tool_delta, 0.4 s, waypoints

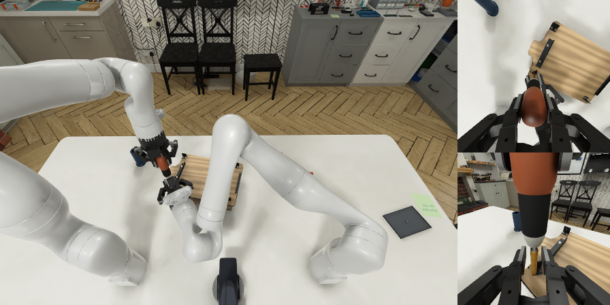R -220 682 411, -49 29 83, 86 0 51, 25. L -225 558 421, 0 100 0, 97 0 23, 34. Camera 1581, 0 77 63, 100 0 0

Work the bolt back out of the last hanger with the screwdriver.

R500500500500499500500 L500501500500500500466
